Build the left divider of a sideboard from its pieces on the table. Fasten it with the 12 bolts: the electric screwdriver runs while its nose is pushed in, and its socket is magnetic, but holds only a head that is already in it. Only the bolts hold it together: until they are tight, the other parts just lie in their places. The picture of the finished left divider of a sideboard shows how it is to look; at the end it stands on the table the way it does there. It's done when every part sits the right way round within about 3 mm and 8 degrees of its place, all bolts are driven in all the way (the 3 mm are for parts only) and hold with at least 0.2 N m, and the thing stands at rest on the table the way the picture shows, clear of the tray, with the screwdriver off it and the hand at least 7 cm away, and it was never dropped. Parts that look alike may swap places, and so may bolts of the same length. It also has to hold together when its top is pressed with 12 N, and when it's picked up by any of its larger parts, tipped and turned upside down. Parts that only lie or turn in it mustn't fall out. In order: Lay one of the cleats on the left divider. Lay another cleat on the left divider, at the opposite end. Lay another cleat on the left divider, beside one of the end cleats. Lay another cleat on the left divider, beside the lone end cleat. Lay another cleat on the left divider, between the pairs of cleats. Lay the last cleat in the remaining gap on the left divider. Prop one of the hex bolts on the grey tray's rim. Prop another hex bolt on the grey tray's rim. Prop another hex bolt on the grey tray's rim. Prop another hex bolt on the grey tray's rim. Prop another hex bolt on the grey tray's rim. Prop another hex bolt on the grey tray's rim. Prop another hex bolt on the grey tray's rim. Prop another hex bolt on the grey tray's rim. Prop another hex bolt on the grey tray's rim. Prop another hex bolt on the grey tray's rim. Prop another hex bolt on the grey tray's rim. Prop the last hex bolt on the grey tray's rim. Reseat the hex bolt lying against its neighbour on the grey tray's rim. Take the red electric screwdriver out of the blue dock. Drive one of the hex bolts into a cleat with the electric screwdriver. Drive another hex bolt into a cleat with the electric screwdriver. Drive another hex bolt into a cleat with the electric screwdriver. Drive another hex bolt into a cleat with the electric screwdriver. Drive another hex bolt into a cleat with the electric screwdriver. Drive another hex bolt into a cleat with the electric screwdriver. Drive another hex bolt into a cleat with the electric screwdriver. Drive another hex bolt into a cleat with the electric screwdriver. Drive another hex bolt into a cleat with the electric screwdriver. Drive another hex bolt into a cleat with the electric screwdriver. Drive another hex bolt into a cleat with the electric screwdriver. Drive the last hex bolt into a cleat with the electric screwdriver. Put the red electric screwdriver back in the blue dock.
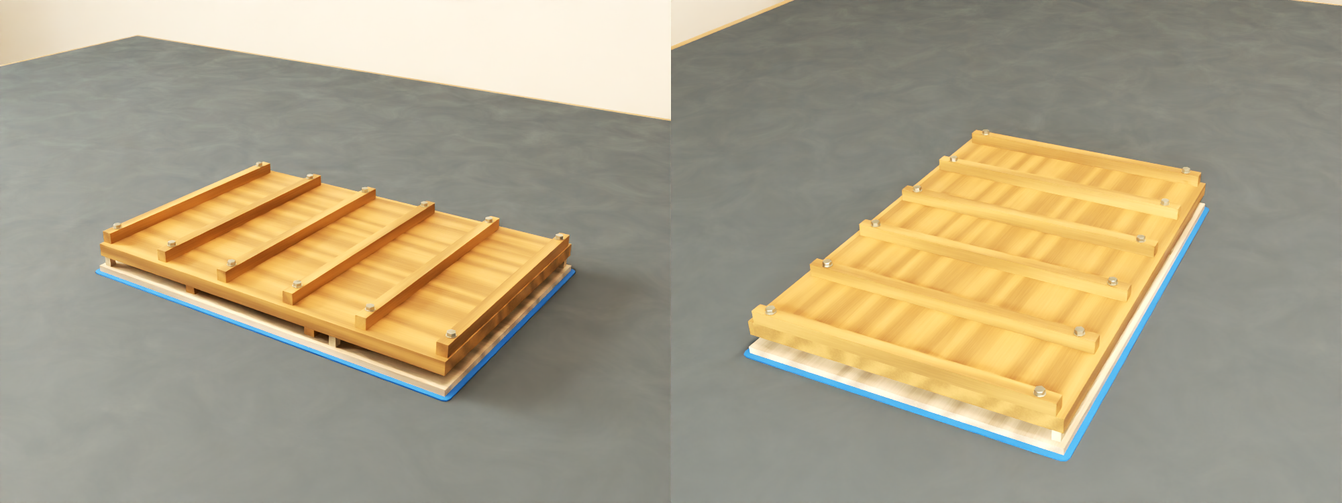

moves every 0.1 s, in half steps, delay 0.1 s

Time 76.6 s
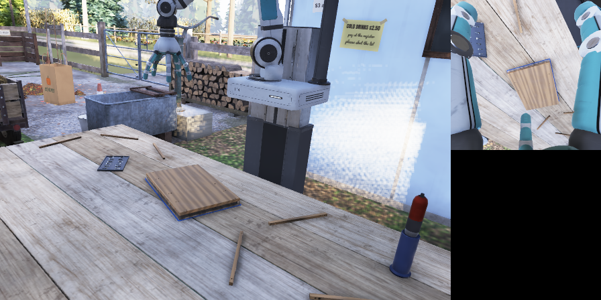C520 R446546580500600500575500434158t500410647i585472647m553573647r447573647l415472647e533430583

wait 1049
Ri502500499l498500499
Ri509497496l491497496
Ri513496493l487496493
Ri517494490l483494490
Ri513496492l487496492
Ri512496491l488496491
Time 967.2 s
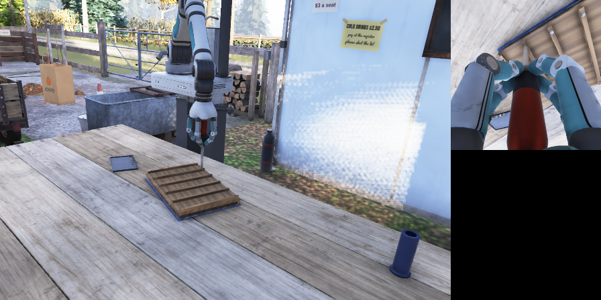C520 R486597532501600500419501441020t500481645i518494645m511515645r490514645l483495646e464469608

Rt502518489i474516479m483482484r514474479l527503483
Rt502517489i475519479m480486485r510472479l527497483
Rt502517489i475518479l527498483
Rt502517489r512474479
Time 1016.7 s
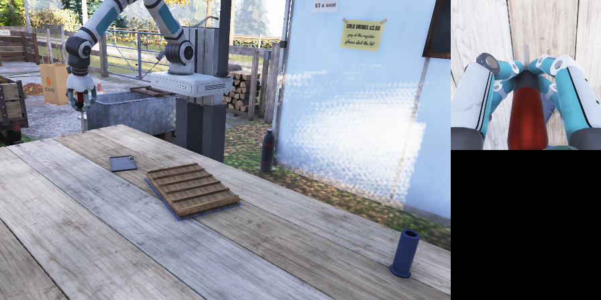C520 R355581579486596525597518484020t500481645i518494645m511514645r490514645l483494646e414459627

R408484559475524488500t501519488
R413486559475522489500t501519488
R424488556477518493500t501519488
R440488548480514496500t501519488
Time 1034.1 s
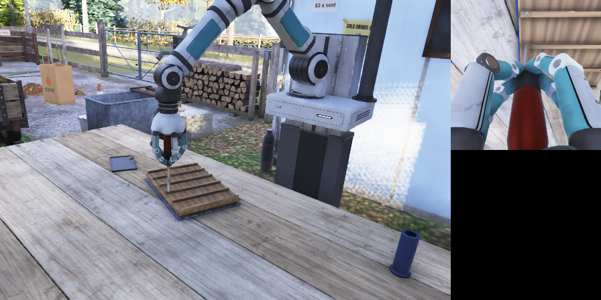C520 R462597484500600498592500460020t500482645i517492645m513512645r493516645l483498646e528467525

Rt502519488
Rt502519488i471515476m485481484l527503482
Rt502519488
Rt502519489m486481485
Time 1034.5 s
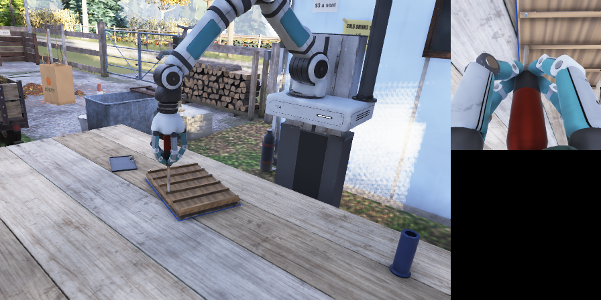C520 R462597484500600498591499460020t500481645i518495645m510514645r490514645l483494646e528467525

Rt502519489i472514477
Rt502519488
Rt502519488i473514478l527503483
Rt502519488r516476479l526503483
Rt502519488
Rt502518489m486482486
Rt502518489i472513478
Rt502518489
Rt502518489
Rt502518489i473513478r515476480
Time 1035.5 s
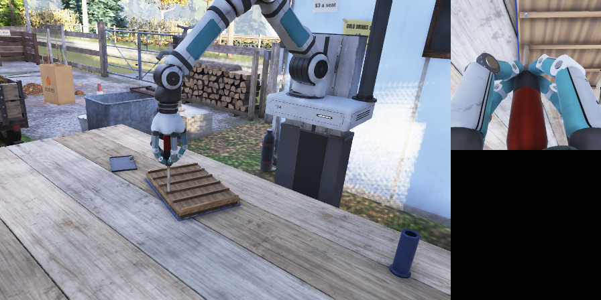C520 R462597484500600499591499459020t500481645i518495645m510514645r490514645l483494646e528467525

Rt502518489
Rt502518489
Rt502518489
Rt502518489
Rt502518489i472513478
Rt502518489m487482486
Rt502518488l526504483
Rt502518488i473513478
Rt502519488
Rt502519488i472513477m486481485r516475479l527504482
Rt502520487i471513476r517474477l528504481
Rt502520487m485480484
Rt502520487
Rt502520488
Rt502520488
Rt502520488
Rt502520488m486481485r517475478
Rt502520488i472512478r516475478
R503498501t502519488l527504482
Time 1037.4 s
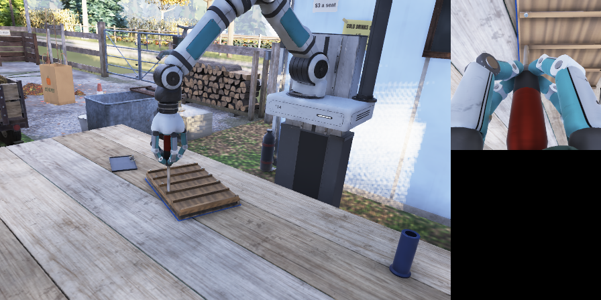C520 R462597484500600499591499459020t500481645i518495645m510514645r490514645l483494646e528467525

R503488501t502519488
R501482502t502519488m486482486r516475479
R501476502498502501500t502519488
R495462516493522498500t502519488
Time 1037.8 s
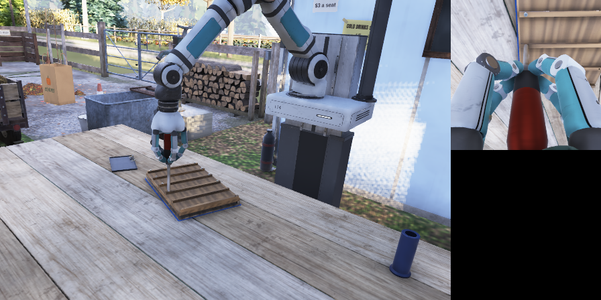C520 R463595484500600499591499459020t500481645i518495645m510514645r490514645l483494646e528466526

R489460535487548494500t502519488r516476479
R479470551483564487500t502519488
R476488561483570482500t502519488
R473500564485572480500t502519488
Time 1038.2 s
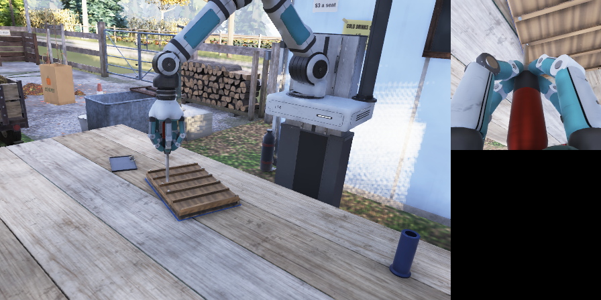C520 R460588490503599490574491434020t500481645i518495645m510514645r490514645l483494646e529462532

R471504563484572478500t502519488
R473504562484572478500t502519488
R477506563484572478500t502519488
R481508563483570476500t502519488l527505482
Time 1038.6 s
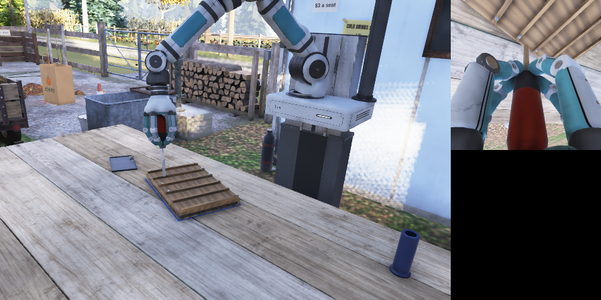C520 R454589503509596474526473407020t500481645i518495645m510514645r490514645l483494646e524464542

R482506565483570474500t502519488
R485506567482570472500t502519488
R491510566481570470500t502519488m487482486
R495512561481568470500t502519488
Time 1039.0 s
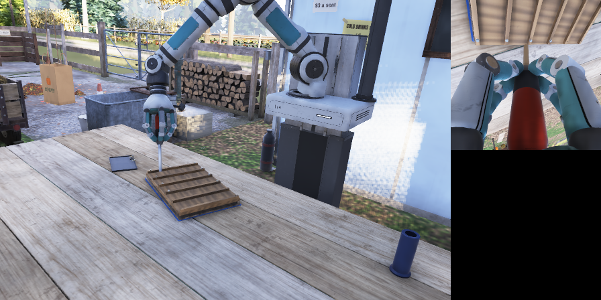C520 R449591517509590457469461413020t500481645i518495645m510514645r490514645l483494646e519466552

R497512558480568471500t502519488
R499512558479568469500t502519488
R499510558478566467500t502519488r517476479
R502512556476564466500t502519488
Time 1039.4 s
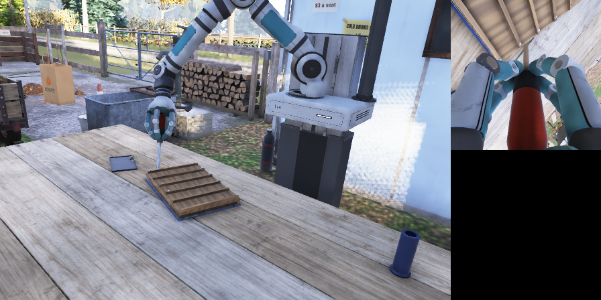C520 R448594528503581442427462443020t500481645i518495645m510514645r490514645l483494646e516469563

R506514555476564466500t502519488
R507514552476564466500t502519488
R509514550473564465500t502519488
R509514545471562465500t502519488i472511478
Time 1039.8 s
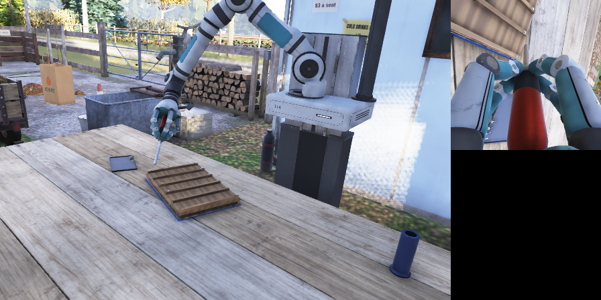C520 R448597541489569428401483499020t500481645i518495645m510514645r490514645l483494646e515472573

R510514543469560466500t502519488
R512514542469560464500t502519488
R512514542467560465500t502519488
R513512538465560465500t502519488
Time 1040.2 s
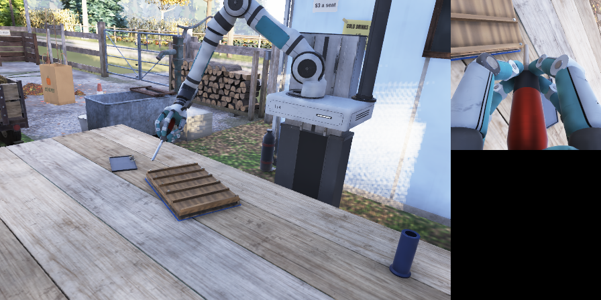C520 R449600550473558424409510540020t500481645i518495645m510514645r490514645l483494646e514476582

R512512534464558464500t502519488
R510510530462556464500t502519488
R510510528461556467500t502519488
R507510525461558467500t502519488i471511478
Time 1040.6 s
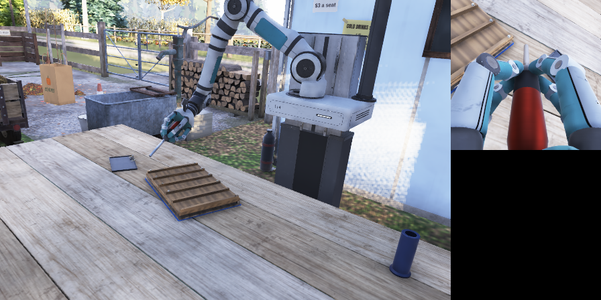C520 R450603559451547427448551568020t500481645i518495645m510514645r490514645l483494646e515479589

R505508526459558467500t502519488
R505506526458556470500t502519488
R503504527456556471500t502519488i472511478
R499504528454556471500t502519488l527506482
